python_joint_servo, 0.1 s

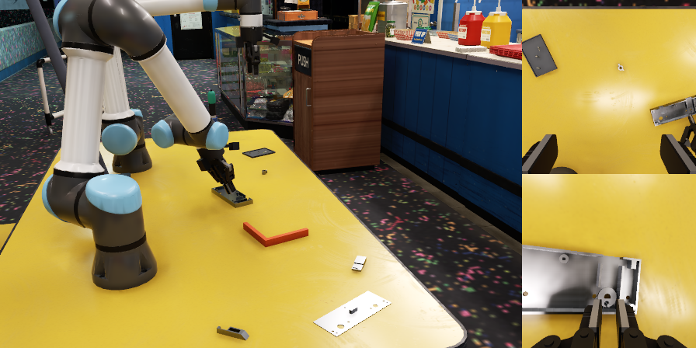R joints 44 15 129 154 111 16, 368 -49 58, 37 -13 -92, 40 -87 28, 13. L joints 7 -3 89 87 90 7, 512 229 369, 0 0 -100, 0 -100 0, 85. Camera 168 -1568 618, 19 93 -32, 98 -21 -3
right.servo_j([0.777, 0.256, 2.247, 2.687, 1.933, 0.272])
right.gripper.move(0.013)
left.servo_j([0.124, -0.044, 1.561, 1.517, 1.570, 0.124])
left.gripper.move(0.085)

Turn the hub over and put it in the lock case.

right.servo_j([0.783, 0.235, 2.241, 2.654, 1.934, 0.280])
